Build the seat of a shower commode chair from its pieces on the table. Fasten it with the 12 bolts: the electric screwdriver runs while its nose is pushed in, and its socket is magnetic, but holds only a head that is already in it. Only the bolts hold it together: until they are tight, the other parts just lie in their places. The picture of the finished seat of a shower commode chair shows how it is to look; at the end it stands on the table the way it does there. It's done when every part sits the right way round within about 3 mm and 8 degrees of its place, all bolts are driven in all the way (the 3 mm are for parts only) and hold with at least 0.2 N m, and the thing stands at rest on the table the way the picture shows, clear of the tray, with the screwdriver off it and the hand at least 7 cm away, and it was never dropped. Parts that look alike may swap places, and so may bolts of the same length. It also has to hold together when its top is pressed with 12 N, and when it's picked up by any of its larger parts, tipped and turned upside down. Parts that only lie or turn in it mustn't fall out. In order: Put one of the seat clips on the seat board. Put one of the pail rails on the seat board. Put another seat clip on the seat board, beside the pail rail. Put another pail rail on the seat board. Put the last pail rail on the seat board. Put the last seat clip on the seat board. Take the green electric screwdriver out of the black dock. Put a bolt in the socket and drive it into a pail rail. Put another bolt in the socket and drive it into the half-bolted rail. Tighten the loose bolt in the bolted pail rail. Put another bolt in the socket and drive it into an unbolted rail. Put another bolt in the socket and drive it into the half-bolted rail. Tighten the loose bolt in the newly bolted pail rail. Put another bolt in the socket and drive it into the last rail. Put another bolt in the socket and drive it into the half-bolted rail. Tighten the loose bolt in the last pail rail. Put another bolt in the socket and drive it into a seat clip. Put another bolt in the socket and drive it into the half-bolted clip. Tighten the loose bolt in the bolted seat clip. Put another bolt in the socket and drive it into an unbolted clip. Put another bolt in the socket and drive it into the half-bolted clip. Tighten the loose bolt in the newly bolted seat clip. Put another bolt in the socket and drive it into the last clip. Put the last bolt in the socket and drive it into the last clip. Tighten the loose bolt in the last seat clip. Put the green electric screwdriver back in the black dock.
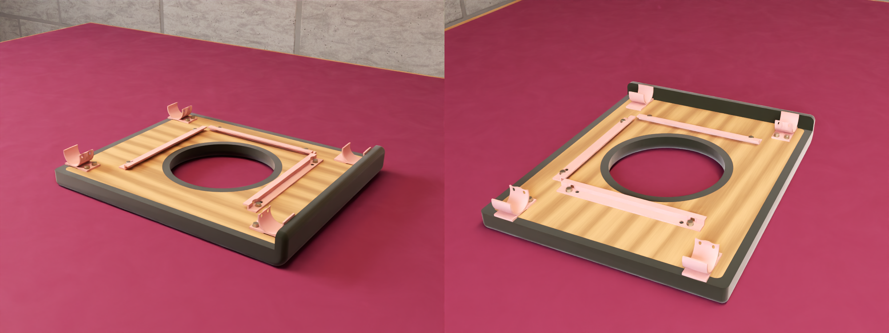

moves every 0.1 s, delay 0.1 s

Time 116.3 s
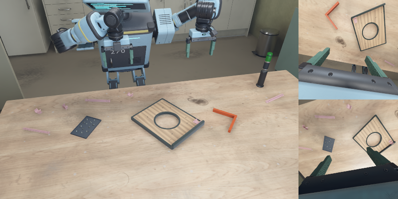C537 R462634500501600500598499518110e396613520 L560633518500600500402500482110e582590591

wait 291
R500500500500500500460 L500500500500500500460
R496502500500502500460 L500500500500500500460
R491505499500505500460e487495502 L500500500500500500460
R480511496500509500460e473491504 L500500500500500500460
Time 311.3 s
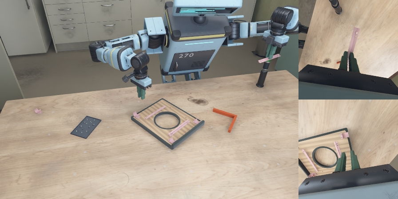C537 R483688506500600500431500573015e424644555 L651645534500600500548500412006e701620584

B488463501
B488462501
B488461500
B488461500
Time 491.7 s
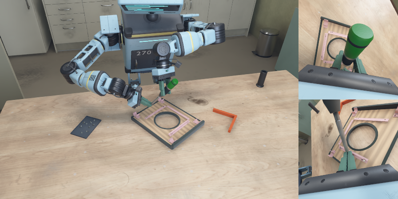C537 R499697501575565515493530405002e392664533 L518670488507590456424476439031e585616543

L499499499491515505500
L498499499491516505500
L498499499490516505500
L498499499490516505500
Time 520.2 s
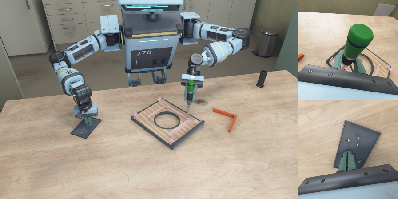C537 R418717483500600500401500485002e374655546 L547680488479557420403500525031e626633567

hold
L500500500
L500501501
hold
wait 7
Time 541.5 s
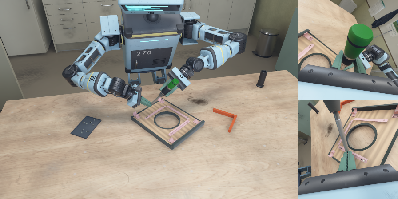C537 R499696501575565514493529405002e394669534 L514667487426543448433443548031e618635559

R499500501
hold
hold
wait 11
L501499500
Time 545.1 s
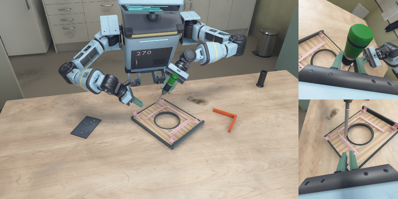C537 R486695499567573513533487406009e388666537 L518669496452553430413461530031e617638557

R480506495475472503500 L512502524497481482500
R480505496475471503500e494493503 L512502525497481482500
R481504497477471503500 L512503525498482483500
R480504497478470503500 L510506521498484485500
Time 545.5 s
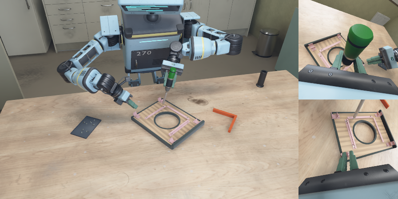C537 R476697497558581511571457444009e385664538 L524670508492557418401489502031e605632549

R480505497478469503500 L509510516499488488500e470488485
R481505497479469503500e494495503 L505514509500493493500e480486492
R481504497480469503500 L502514504e489488496
R480502496480468503500e495490505 L500510501e493489498
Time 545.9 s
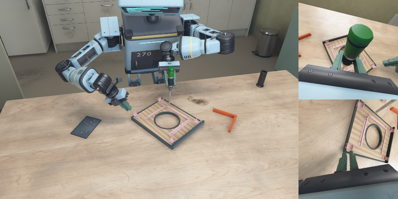C537 R469699496551586509586450489009e382662540 L526674512508556417400500491031e596627545

R479507499482467504500 L500510501
R478502496482467504500 L499502499e497495500
R479506497484467504500
R480503495484467504500
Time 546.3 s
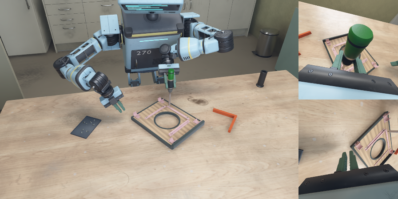C537 R459701494540591508578461550009e380660542 L526677512508556418400500491031e595626545

R480503495485466504500
R479504496486465505500
R479504497486465505500
R479504497487465505500
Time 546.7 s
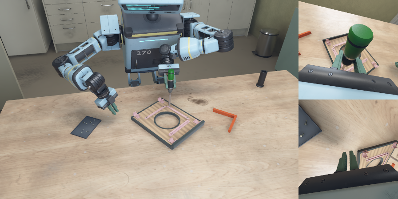C537 R451703492532595506548478585009e379659543 L526677512508556418400500491031e595626545

R479503497488465505500
R480503497490465505500
R481503498491464505500e496493502
R480503497491463506500
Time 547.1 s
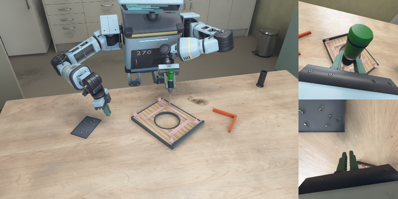C537 R442704491522597504500496600009e377657544 L526677512508556418400500491031e595626545

R479503496491464506500
R479504495493464505500
R479504495494463506500
R479503495495463506500
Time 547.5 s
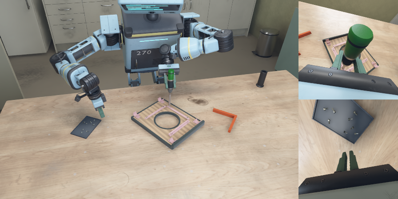C537 R433706489513599502448505585009e375656546 L526677512508556418400500491031e595626545

R480502496496464506500
R481505498497466506500
R484509499498471506500
R490514499499482504500
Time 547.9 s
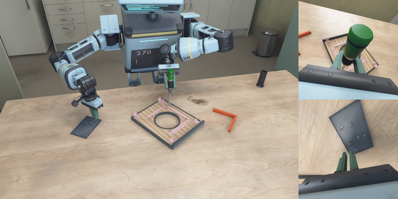C537 R425708487503600500412502547009e374655547 L526677512508556418400500491031e595626545

R496516499499492501500
R499513499
R500508500
hold
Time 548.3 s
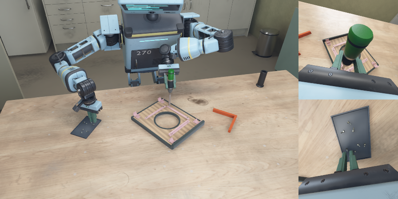C537 R423714487501600500407501537009e374657547 L526677512508556418400500491031e595626545

hold
hold
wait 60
R501501500 L500500501
R501504500500500501500 L500501501
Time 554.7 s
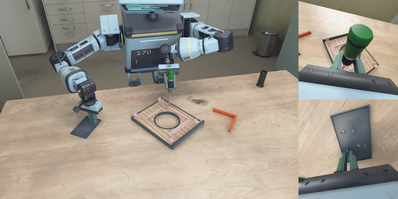C537 R423714487501600499407501537009e374657547 L526677512508556418400500491031e595626545

R501506500 L500502501
R501506500
R501505500 L501501501
R501504501
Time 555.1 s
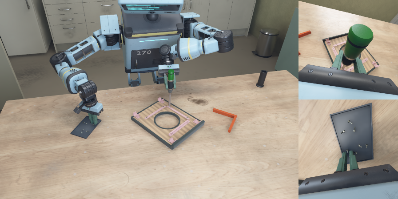C537 R423716487500600499407500537009e375658547 L526678512508556418400500491031e595627545

R500503501 L501501500
R500502500 L500501500
L500501500
L500501500
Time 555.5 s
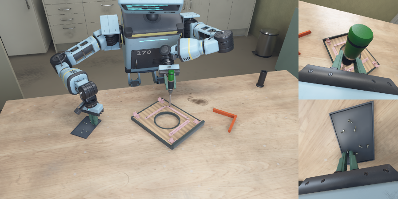C537 R424717487500600499407500537009e375658547 L527678512508556418400500491031e595627545

R499501500500500500491 L501502500
Re499497499
hold
L500501500
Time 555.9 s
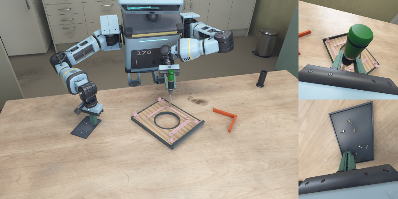C537 R423717487500600499407500537002e375657547 L527679512508556417400500491031e596627545

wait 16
L500501500
L500499500
hold
hold
L499499500
L499500500
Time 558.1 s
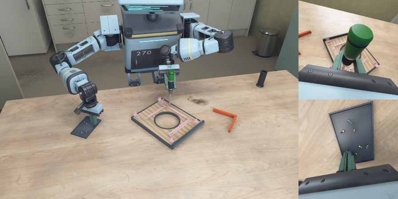C537 R423717487500600500407500537002e375657547 L527678512508556418400500491031e596627545

hold
L499501500
L499502500
hold
L500500499
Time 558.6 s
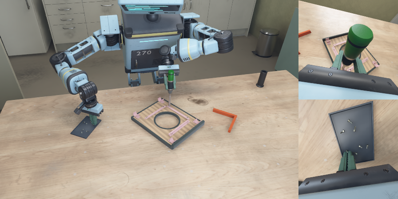C537 R423717487500600500407500537002e375657547 L526679512508556418400500491031e595628544

hold
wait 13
L500500500
L501501501
hold
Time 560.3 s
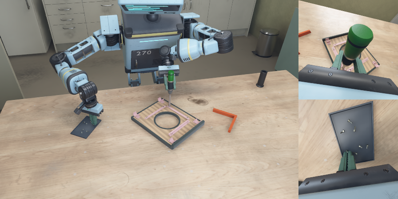C537 R423717487500600500407500537002e375657547 L526679512508556418400500491031e595628544

L500501501
hold
hold
hold
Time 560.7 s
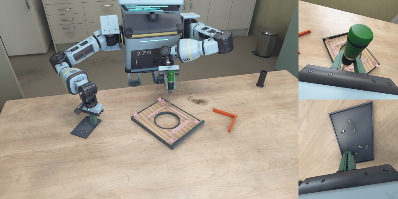C537 R423717487500600500407500537002e375657547 L527680512508556417400500491031e595628544

hold
hold
L500501500
hold
hold
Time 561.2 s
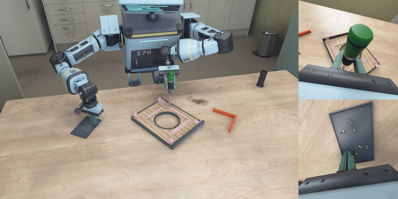C537 R423717487500600499407500537002e375657547 L527680512508556417400500491031e595628544

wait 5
L499501499
L498501498
L498501497500500500500
hold
hold
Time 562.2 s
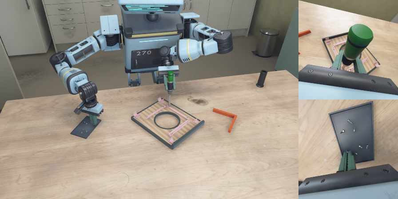C537 R423717487500600499407500537002e375657547 L526680512508556418400501491031e595628544

L500500499
L501500500
hold
hold
hold
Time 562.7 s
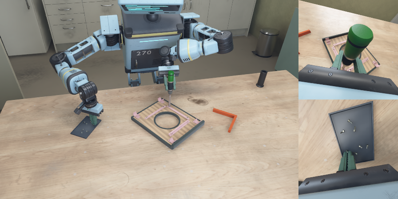C537 R423717487500600499407500537002e375657547 L526680512508556418400500491031e595628544

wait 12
R501499499
R501494499 L500501500
R501485500 L500502500
R501476500500502499500 L501504501
R505475500501508498500 L501506501
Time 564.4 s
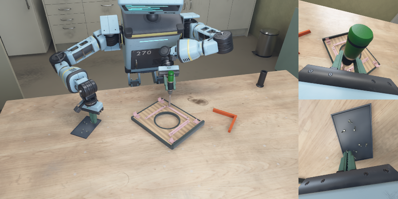C537 R424710487501600499408501539002e374655547 L526680512508556417400500491031e595628544

R512482501501517497500 L500506500
R518489502502526496500 L500506499
R522494502503533494500
R523497501503536493500 L500505499
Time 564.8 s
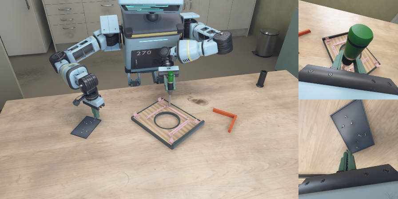C537 R432705488508600501432505573002e376656545 L526681512508556417400500490031e595629544

R524499501504536493500e504502496 L500506499
R524499501506537493500
R525499500507537494500 L500506499
R526499500507537494500
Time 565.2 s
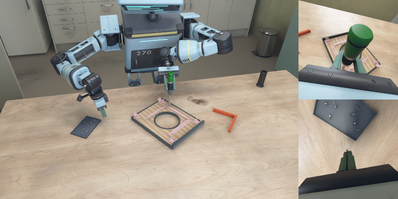C537 R441705489517598502474503596002e378657543 L526681512508555417400500490031e595629544

R525499501508536494500
R524499502509536493500 L499506499
R525499501510536493500
R525500501511536494500
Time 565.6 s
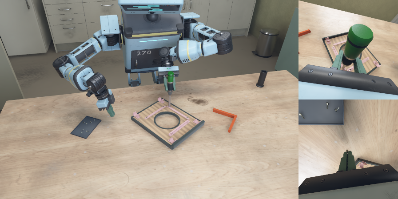C537 R452704490528596502527490596002e381661541 L526681512509555417400501490031e594629544

R525500502513535494500e507504495 L500506499
R524499502513535494500
R524498500514535494500
R524499501515534494500 L500506499
